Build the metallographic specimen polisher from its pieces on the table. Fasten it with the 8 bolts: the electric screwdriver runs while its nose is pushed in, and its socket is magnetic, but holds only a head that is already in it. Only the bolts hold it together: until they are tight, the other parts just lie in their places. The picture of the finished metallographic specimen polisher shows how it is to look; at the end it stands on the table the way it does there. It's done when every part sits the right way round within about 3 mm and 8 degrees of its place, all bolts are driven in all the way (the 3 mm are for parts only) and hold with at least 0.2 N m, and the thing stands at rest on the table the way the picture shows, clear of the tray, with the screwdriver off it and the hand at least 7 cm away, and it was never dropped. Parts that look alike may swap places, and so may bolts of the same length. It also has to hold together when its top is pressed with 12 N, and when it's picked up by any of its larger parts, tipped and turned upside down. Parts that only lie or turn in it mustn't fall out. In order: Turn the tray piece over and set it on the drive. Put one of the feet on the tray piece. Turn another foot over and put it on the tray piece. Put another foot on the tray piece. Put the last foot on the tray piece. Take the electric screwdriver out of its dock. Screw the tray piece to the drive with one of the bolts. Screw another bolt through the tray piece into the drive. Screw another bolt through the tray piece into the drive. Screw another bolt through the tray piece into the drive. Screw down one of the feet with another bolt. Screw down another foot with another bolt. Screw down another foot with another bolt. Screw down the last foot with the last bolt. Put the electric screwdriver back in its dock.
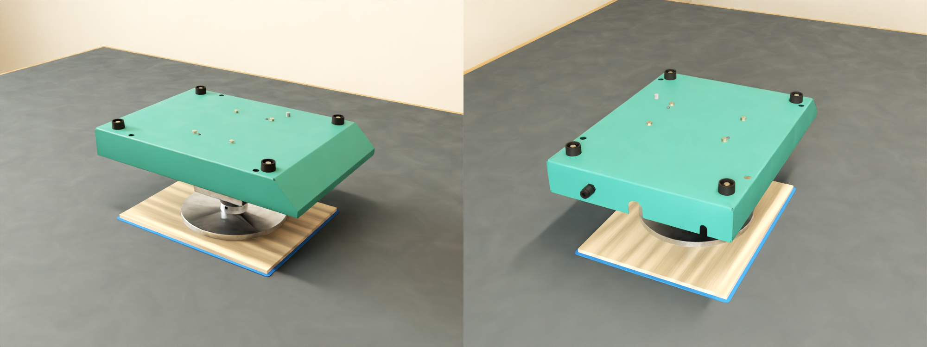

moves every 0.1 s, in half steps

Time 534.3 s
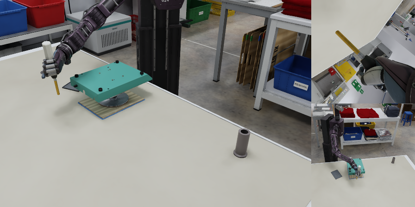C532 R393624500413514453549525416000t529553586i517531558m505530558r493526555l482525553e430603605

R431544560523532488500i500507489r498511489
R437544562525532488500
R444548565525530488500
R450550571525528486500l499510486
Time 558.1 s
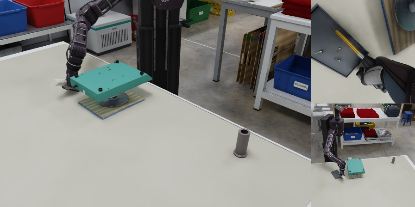C532 R392673567420557518545577455000t529553586i517531558m505530558r493526555l482525553e416606629

hold
hold
hold
Rr498511490
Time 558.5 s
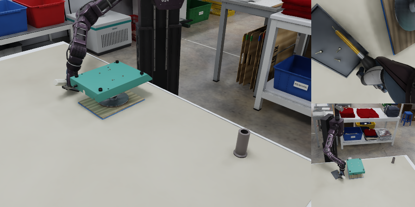C532 R392673567420557518545577455000t529553586i517531558m505530558r493526555l482525553e416606629

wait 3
Rr499511489
hold
R504496504
R507498507
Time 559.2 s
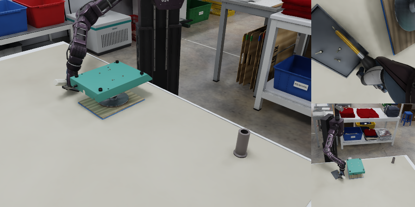C532 R393673567420557518545577455000t529553586i517531558m505530558r492526555l482525553e416606629

R509498511
R509496513
R510496517
R510496517498502500500
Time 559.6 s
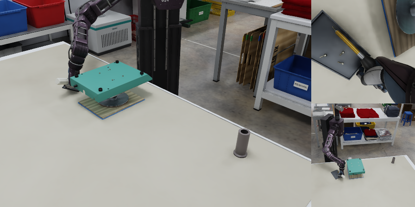C532 R394673570420557518545577455000t529553586i517531558m505530558r492526555l482525553e414605632

R512498517
R509498515500500500500
R507498509
R505498506
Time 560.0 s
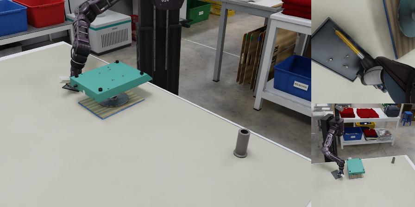C532 R396673573420557518544577455000t529553586i517531558m505530558r492526555l482525553e413604634

hold
hold
hold
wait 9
R505496506498502500500
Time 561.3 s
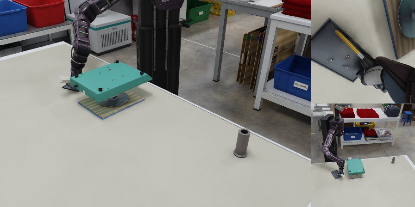C532 R396673573420557519544577455000t529553586i517531558m505530558r492526555l482525553e413604634

R509496509500500500500
R517498509500494498500r499511488
R517498507500492498500
R510498503
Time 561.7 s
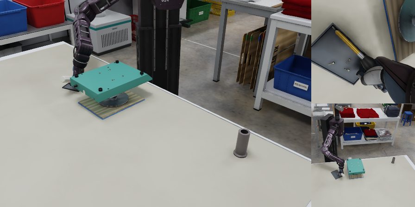C532 R398673574420557516546577456000t529553586i517531558m505530558r493526555l482525553e412604636

hold
hold
hold
hold
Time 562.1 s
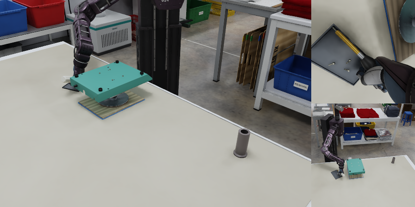C532 R398673575420557516546577457000t529553586i517531558m505530558r493526554l482525553e412604636

hold
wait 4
R502496500498498500500
Rr498511489
hold
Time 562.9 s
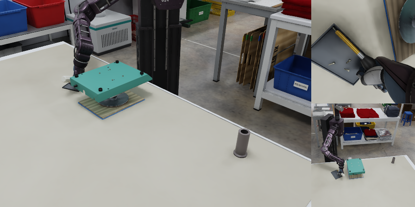C532 R398673574419557515547577457000t529553586i517531558m505530558r492526555l482525553e412603636

hold
R502498502498502500500r499511489
hold
R504500502
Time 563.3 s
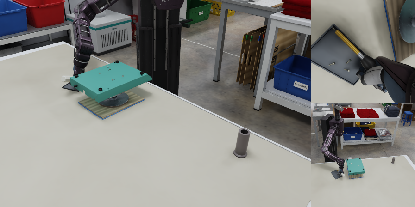C532 R398673575419557516546577456000t529553586i517531558m505530558r492526555l482525553e412603636

hold
R502496500
R500494498
R499492494498500502500
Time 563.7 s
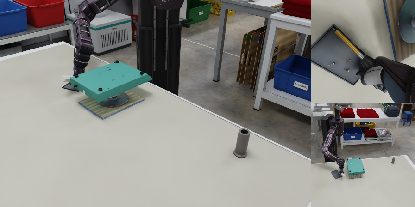C532 R398673575420557516546577456000t529553586i517531558m505530558r492526555l482525553e412603636

R497492492
R500494496
hold
Rl500510485
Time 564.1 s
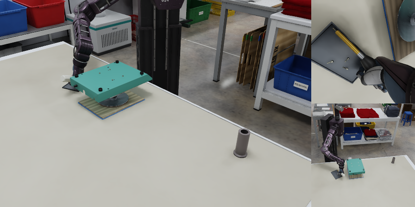C532 R398672573419556516545577456000t529553586i517531558m505530558r492526555l482525553e412603635

hold
hold
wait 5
R502498500500500498500l499510486
hold
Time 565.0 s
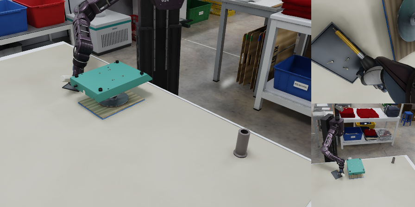C532 R398672573419557516546577456000t529553586i517531558m505530558r492526555l482525553e412603635

hold
Rr499511490
hold
hold
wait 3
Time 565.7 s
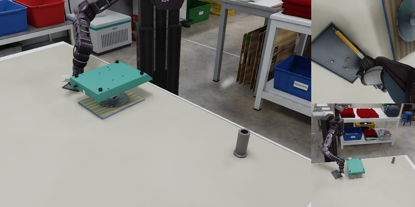C532 R398672573419557516546577456000t529553586i517531558m505530558r492526555l482525553e412603635

hold
Rl499509486
hold
Rr498511489
hold
hold
hold
hold
Rr499511489
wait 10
Rl499510485
hold
hold
hold
hold
hold
hold
hold
hold
Rr499511488
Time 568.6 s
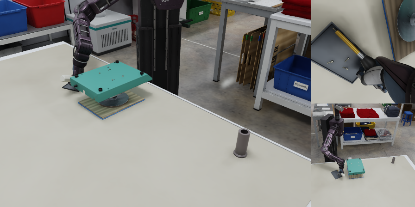C532 R398672573419557516546577456000t529553586i517531558m505530558r492526555l482525553e412603635

hold
Rl500510485
hold
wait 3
R504488502r499511489
